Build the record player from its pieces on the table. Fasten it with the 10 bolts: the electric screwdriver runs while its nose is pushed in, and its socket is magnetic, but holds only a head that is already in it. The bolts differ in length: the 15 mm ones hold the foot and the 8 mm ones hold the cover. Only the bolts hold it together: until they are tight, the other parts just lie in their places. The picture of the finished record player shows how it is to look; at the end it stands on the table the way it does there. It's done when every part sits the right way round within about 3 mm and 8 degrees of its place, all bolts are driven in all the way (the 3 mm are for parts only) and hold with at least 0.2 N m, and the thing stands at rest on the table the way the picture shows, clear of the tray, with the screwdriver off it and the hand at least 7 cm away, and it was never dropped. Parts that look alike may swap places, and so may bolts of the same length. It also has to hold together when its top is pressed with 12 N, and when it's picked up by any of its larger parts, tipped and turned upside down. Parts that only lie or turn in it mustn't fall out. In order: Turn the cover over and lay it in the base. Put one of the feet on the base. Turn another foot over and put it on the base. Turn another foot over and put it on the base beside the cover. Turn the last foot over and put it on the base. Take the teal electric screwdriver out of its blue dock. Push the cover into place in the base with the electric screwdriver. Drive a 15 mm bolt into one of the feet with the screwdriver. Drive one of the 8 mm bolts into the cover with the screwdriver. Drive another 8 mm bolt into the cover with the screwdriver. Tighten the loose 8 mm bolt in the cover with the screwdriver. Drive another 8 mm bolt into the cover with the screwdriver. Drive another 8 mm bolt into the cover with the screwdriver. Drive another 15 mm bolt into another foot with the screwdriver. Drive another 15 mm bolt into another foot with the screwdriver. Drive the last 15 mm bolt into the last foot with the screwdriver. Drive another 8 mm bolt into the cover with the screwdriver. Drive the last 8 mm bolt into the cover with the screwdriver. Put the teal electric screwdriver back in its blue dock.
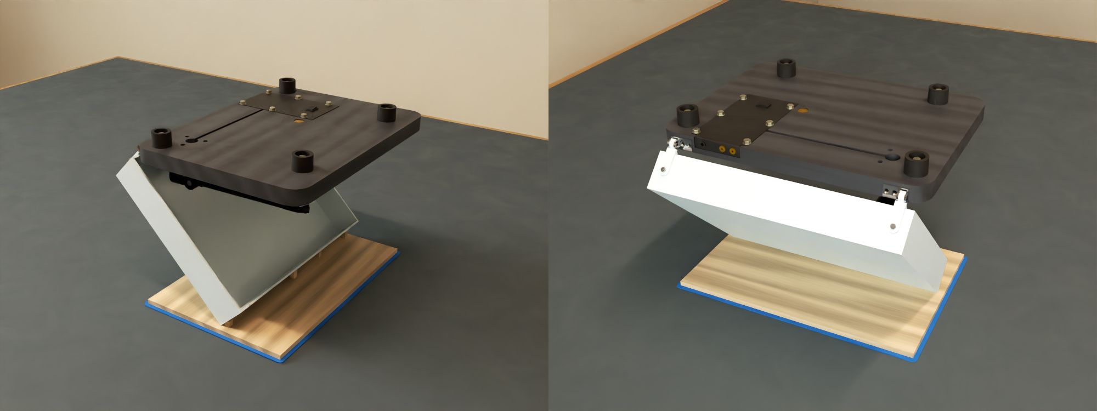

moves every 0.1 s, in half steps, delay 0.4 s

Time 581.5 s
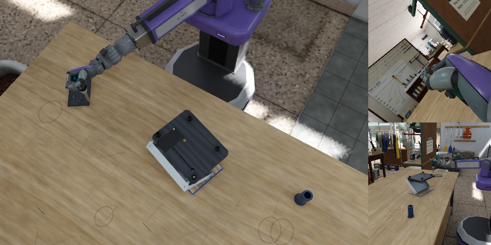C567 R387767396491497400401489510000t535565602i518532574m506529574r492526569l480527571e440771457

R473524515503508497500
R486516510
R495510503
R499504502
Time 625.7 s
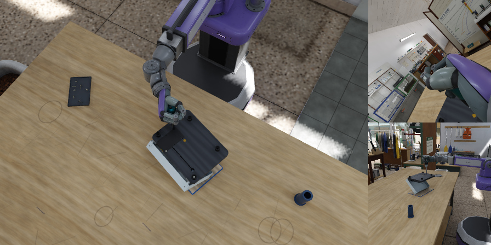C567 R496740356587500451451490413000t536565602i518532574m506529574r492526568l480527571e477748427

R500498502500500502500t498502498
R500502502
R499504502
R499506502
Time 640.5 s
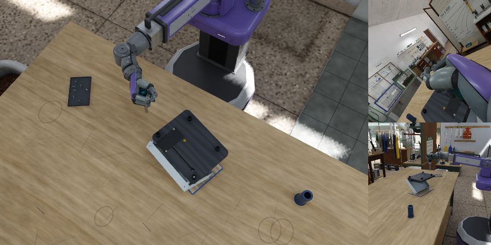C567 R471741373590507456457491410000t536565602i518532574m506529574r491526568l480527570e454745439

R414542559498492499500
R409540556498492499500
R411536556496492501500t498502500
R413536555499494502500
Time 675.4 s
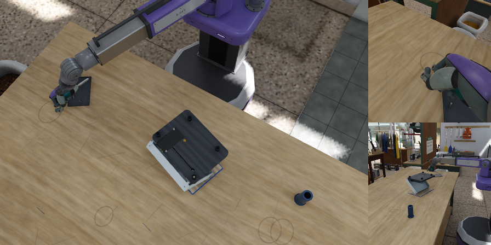C567 R366812398512585449407528525000t536565602i518532574m506529574r492526568l480527570e408761434

R586446465476482502500
R589448463476482502500
R589450463475482500500
R587448461475482500500
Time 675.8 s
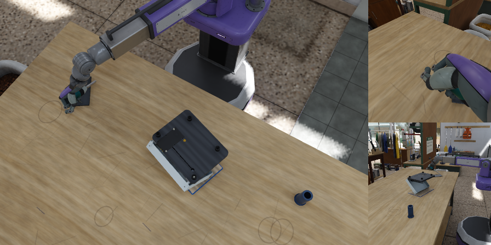C567 R382801391516578439404527510000t536565602i518532574m506529574r492526568l480527570e422756437

R585446462477482500500
R585442462475482498500
R584444466477484498500
R585442468477484500500
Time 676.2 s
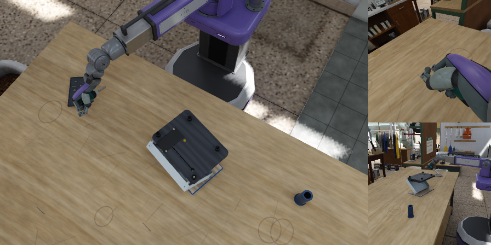C567 R400791382522567429404526494000t536565602i518532574m506529574r492526568l480527570e435753439

R589438467478482502500
R585436468478482502500
R583436468480482501500
R581436471482480503500
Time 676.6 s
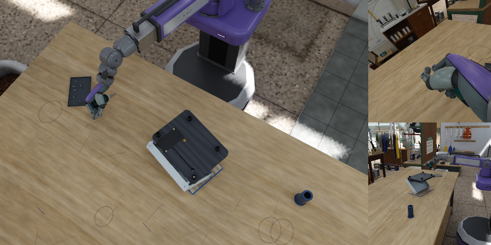C567 R417780374531554422405524479000t536565602i518532574m506529574r492526568l480527570e446750439

R586434472482480503500r499501489
R584436472481480505500t498502499
R585436470481480505500
R583438470481480505500
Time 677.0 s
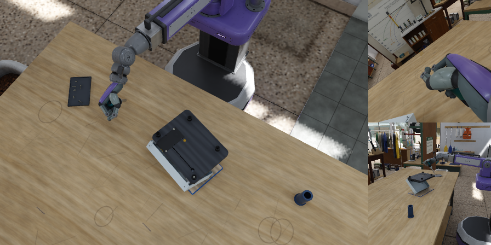C567 R435768367539543419408518465000t536565602i518532574m506529574r492526568l480527570e457746439

R588440471481480505500
R588442471480480503500
R589446469480480503500r500502489
R590450466480482501500
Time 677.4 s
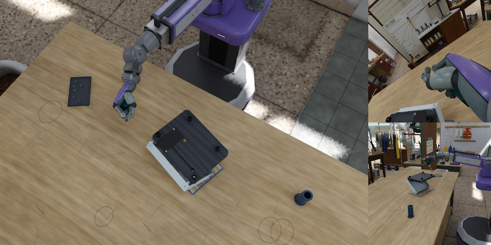C567 R452755361548534419413509452000t535565602i518532574m506529574r491526568l480527570e466741436

R592456466479482497500
R594460465478484495500
R589468467480486493500
R577480472482488492500
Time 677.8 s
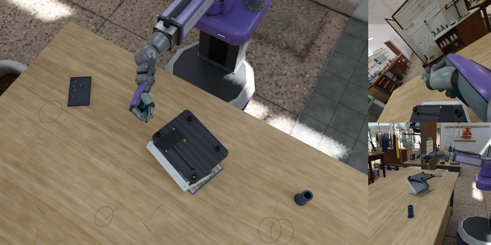C567 R470743354558525423420500440000t535565602i518532574m506529574r491526568l480527570e475738432

R564492477486490493500
R550502485488492495500
R535506493493494496500t499502499
R520512497
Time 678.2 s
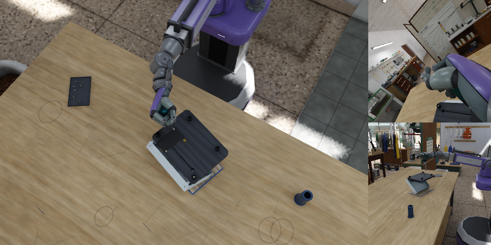C567 R489735347567512426427492432000t535565602i518532574m506529574r491526568l480527570e485738426

R508512500500500498500
R502510501500500500500
R501506504r500501489
hold
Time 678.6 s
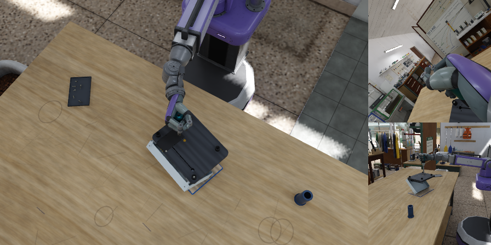C567 R501735343571503430430489429000t535565602i518532574m506529574r491526568l480527570e492743422

hold
hold
hold
hold
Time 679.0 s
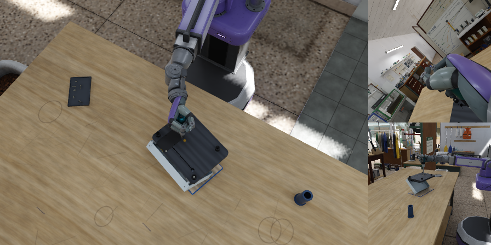C567 R502737343571502430430489429000t536565602i518532574m506529574r492526568l480527569e493745422

hold
hold
Rt499501500
hold
hold
hold
Rr501502489
hold
hold
hold
Rt498502499r500501489
hold
hold
Rr499501489
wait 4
Rt499502498
hold
R499498502
R496500501
Rr500501489
Rt499501500
R499498504
R499500504
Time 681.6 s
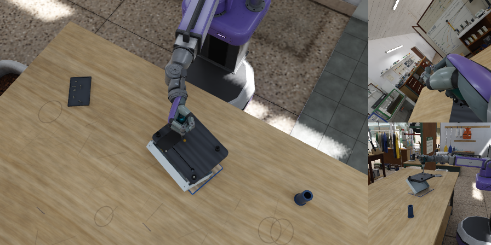C567 R502737343571502430430489429000t536566601i518532574m506529574r491526568l480527569e493745422

R499502504
R499504502
hold
Rl503500481
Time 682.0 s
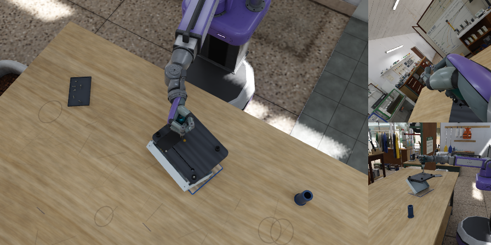C567 R502738343571502430430489429000t536565601i518532574m506529574r492526568l480527569e493745421

R501498504
hold
hold
R499500502r501502489
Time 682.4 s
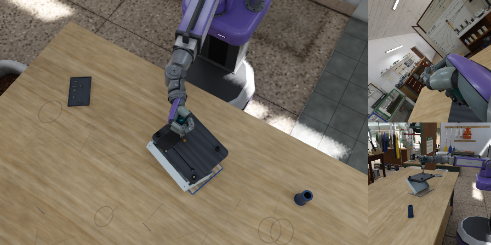C567 R502739343571502430430489429000t536565601i518532574m506529574r492526568l480527569e493746422

R499502502
R500502502l502500482
R500500502r500501489
hold
hold
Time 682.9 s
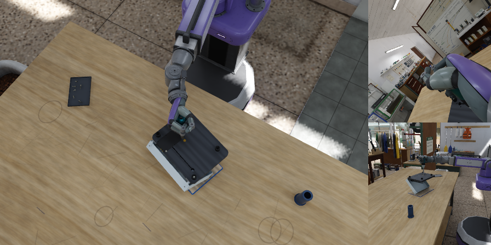C567 R502739343571502430430489429000t536565601i518532574m506529574r492526568l481527570e493747422

R499498502
Rr500501489
hold
Rr499501489
hold
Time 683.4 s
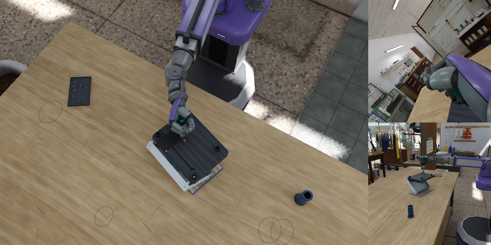C567 R502740343571502430430489429000t536565601i518532574m506529574r492526568l480527570e493747422

hold
Rt498501500
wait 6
R499502502r500501489
R499504502
R499506502
R499506502
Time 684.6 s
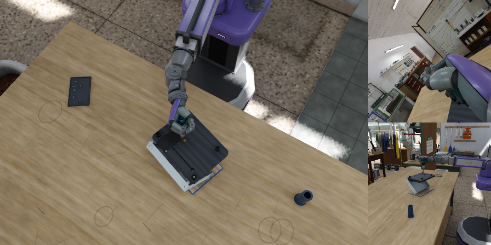C567 R502740343571502430430489429000t535565602i518532574m506529574r491526568l480527570e493747422

Rt499502499
hold
hold
R499504502
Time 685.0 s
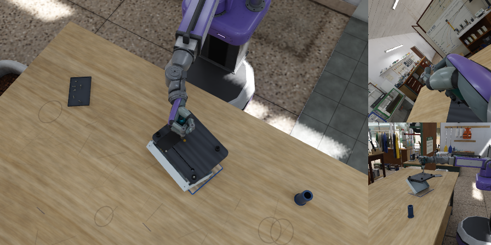C567 R502741343571503430430489429000t535565602i518532574m506529574r492526568l481527570e493747422

hold
hold
hold
R496504501
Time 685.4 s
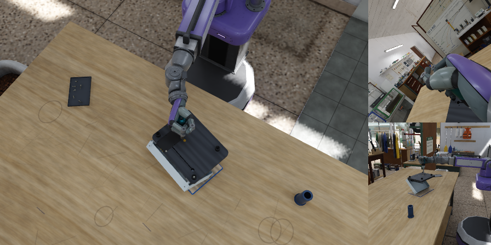C567 R502741343571503430430489429000t536565602i518532574m506529574r492526568l481527570e493748422

hold
R499504502
R499504502
hold
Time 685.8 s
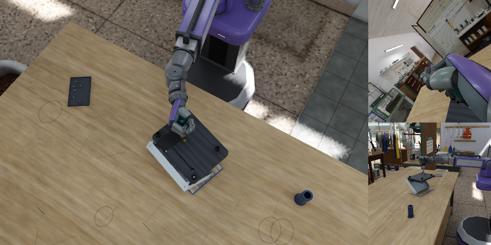C567 R502741343571503430431489429000t536565602i518532574m506529574r492526568l481527570e493748422

hold
R499504502
hold
hold
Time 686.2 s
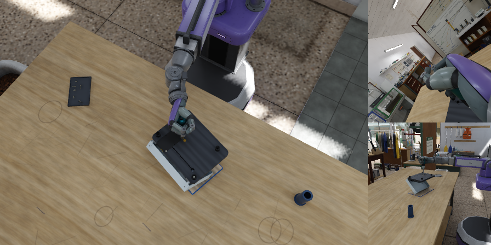C567 R502742343571503430430489429000t536565602i518532574m506529574r492526568l481527570e493748422

R496504501
hold
Rl501499481
R499504502
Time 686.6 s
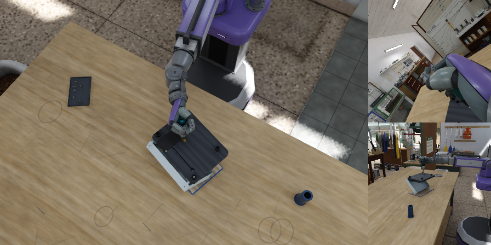C567 R502742343571503430431489429000t536565602i518532574m506529574r492526568l481527570e493748422

hold
R499506502
Rt499501500r499501489
hold
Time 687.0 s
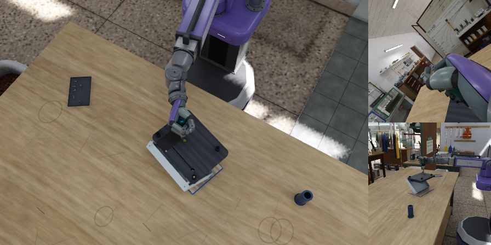C567 R502742343571503430430489429000t536565602i518532574m506529574r492526568l481527570e493748421

hold
R496504501l502500481
hold
Rt498502499
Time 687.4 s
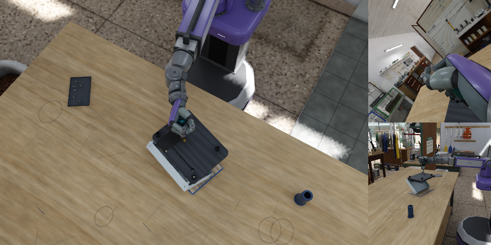C567 R502742343571503430431489429000t536565602i518532574m506529574r492526568l481527570e493748422

hold
Rr499502490
hold
hold
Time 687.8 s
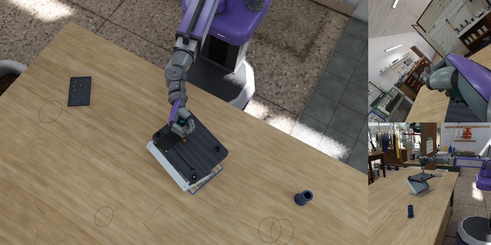C567 R502742343571503430431489429000t536565602i518532574m506529574r492526568l481527570e493748421

hold
hold
hold
hold
Rt499502498
Rr499501489
hold
hold
hold
Rt498501500
hold
hold
Rl501499481
hold
hold
hold
hold
hold
hold
Rl502500481
hold
Rt499501500
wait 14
Rl501499481
hold
hold
hold
hold
Rt498502499
Rl502499480
hold
hold
hold
hold
Rr499500489
Rl502500480
hold
Rr499501489
hold
hold
hold
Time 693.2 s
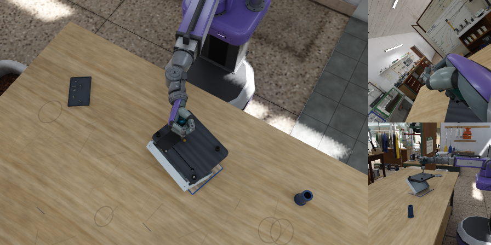C567 R502742343571503430431489429000t536565602i518532574m506529574r492526568l481527570e493748421

hold
hold
hold
hold
Rt499502499
hold
hold
Rl501499481
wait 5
R499502502
R498500500l502500480
R496494501
R495488503t498502499
R488482509
R476478519500498500500
R459476533501496504500
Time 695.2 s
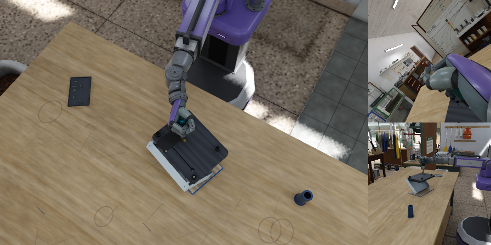C567 R502742343571503430431489429000t536565602i518532574m506529574r491526568l481527570e493748421

R443480544503494505500r500502489
R429488553503492505500
R417498563505492505500
R412508566505492503500
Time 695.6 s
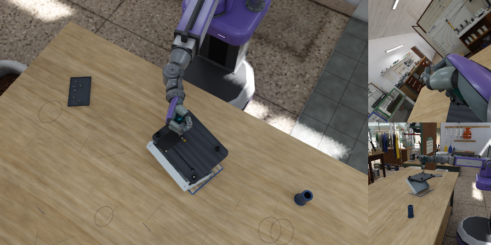C567 R499739345572502430431489428000t536565602i518532574m506529574r491526568l480527569e491746423

R414514568505492503500
R416520565504490501500
R414524566502490501500
R413530564502490500500
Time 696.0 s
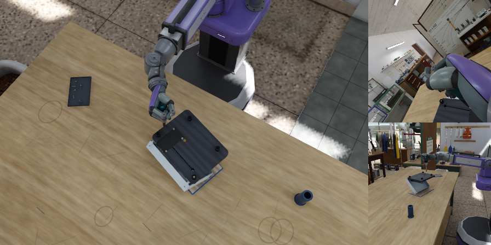C567 R485737356575506434435489425000t536565602i518532574m506529574r491526568l480527569e479743430

R412534566500492500500
R412534566498492499500
R412534566498490499500l502499481
R413532564498490499500
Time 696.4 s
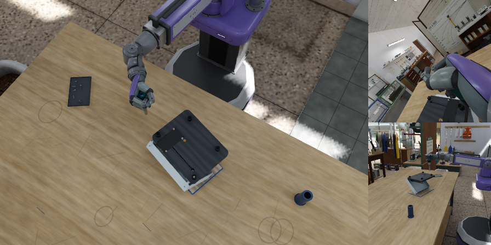C567 R468742369579507439439491421000t536565602i518532574m506529574r491526568l480527569e463746440

R411532564496492499500
R412532566496492499500l502500481
R412532566498490499500
R414530566500490498500r500502490
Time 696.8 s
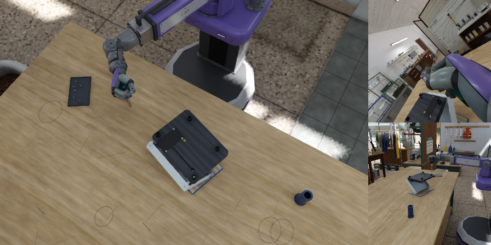C567 R451749382582505443444491418000t536565602i518532574m506529574r491526568l480527569e446752449

R414530566500490500500
R416528567500490502500l503500481
R414528566500490502500
R416528565502488500500
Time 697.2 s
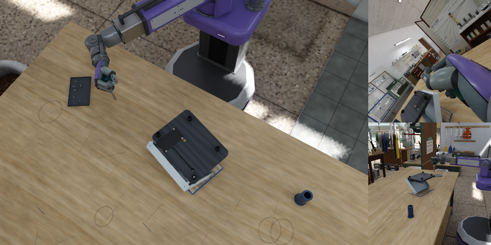C567 R433756395585502447448490415000t536565602i518532574m506529574r491526568l480527569e429759457

R415526563502488501500
R415528563502490501500
R413528564500490502500
R417528563500490502500
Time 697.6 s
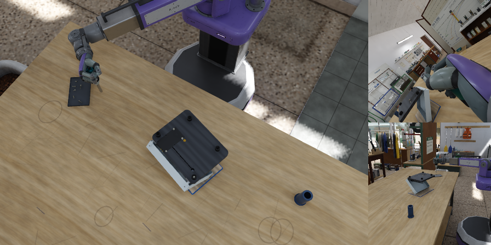C567 R416762409588501453453490412000t535565602i518532574m506529574r492526568l481527569e410765466

R421528562499492502500t499501499l502500481
R430530555499492502500
R441532544
R456530530500494502500r500501489
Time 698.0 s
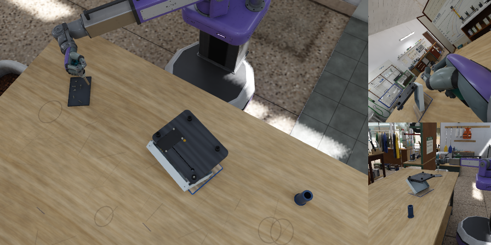C567 R399768422591501459459491409000t535565602i518532574m506529574r492526568l481527569e391770474

R474524519
R488516509
R497510503
hold
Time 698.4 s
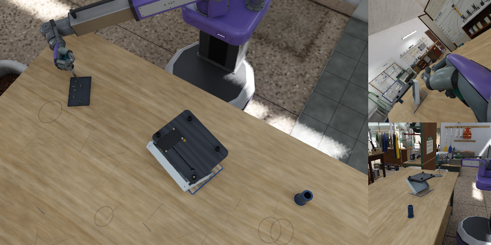C567 R386774432593501463463490408000t536565601i518532574m506529574r492526568l480527569e375776482

R502500500498500500500
Rt499501500
R502498500500500502500
hold
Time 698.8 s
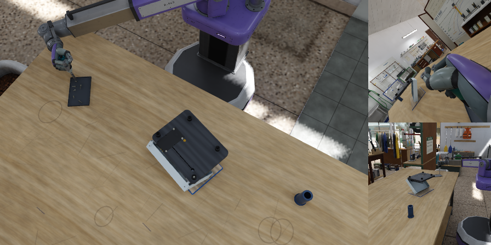C567 R383778434593501464464490407000t536565601i518532574m506529574r492526568l480527569e371779483

hold
R502496501
hold
hold
